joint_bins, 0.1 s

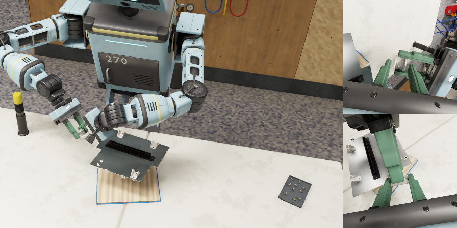R joints 110 49 -98 115 -97 37 3, 504 -84 211, 30 64 -71, 90 -43 0, 34. L joints 102 14 -81 71 -62 71 25, 514 -65 227, -30 -64 -71, -30 -64 71, 36. Torso joints 442. Base. Camera 1717 380 1291, -79 -9 -60, -16 98 7

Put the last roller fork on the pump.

128 128 128 128 128 128 128 58 127 127 127 128 127 127 128 83 128 128 128 128
